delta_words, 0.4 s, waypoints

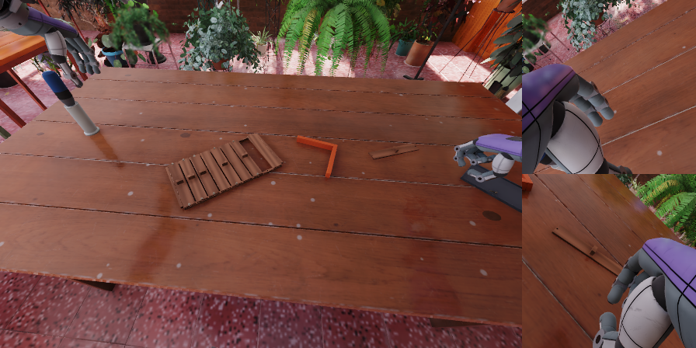R 513 393 340, -2 100 9, -25 -9 96, 5, tips 18 33 106, 18 61 108, 6 44 74, -10 40 66. L -421 224 500, 4 100 -3, 4 -4 -100, 58, tips 15 -10 124, 21 -83 125, 4 -83 125, -12 -84 122. Base. Head 13 50. Camera 471, 0 77 64, 100 0 0

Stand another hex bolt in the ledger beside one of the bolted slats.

R up 1 close 1t500500500m500500500r500500500 L left 1 open 1t500500500i500500500r500499500 B510432519 E499500
